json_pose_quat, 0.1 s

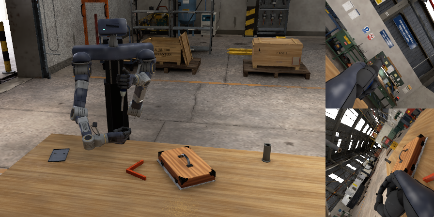R 501 48 165, -70 70 12, 70 71 -2, 0, tips 18 39 106, 19 52 108, 6 45 63, -10 43 56, -22 42 51. L 558 -25 490, 17 -97 18, -97 -19 -13, 0, tips 64 -96 80, 22 -37 73, 5 -35 73, -11 -33 72, -29 -45 76. Base. Camera 2255 -41 946, -92 15 -35, 17 99 -1
{"right": {"position": [0.501, 0.048, 0.165], "rotation": [0.693, -0.259, -0.612, -0.279], "gripper": 0.000, "thumb": [0.018, 0.039, 0.106], "index": [0.019, 0.052, 0.108], "middle": [0.006, 0.045, 0.063], "ring": [-0.010, 0.043, 0.056], "little": [-0.022, 0.042, 0.051]}, "left": {"position": [0.558, -0.025, 0.490], "rotation": [0.456, 0.463, -0.442, 0.618], "gripper": 0.000, "thumb": [0.064, -0.096, 0.080], "index": [0.022, -0.037, 0.073], "middle": [0.005, -0.035, 0.073], "ring": [-0.011, -0.033, 0.072], "little": [-0.029, -0.045, 0.076]}, "base": [0.000, 0.000, 0.000]}

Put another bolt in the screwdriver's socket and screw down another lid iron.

{"right": {"thumb": [0.018, 0.044, 0.103], "index": [0.019, 0.048, 0.106], "little": [-0.021, 0.042, 0.052]}, "left": {"position": [0.550, -0.023, 0.482], "rotation": [0.462, 0.454, -0.458, 0.609], "index": [0.022, -0.038, 0.067], "middle": [0.005, -0.039, 0.067], "ring": [-0.011, -0.036, 0.065], "little": [-0.029, -0.045, 0.074]}}
